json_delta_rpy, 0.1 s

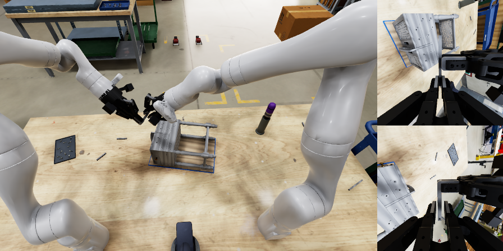R 438 111 275, 30 65 -70, 30 63 72, 16. L 416 160 270, -30 -64 -70, -30 -64 71, 5. Camera -84 -5 821, 63 -4 -77, -7 -100 0

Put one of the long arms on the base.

{"right": {"position": {"x": 0.3, "y": 0.4, "z": -0.8}}, "left": {"grip": 0.00}}
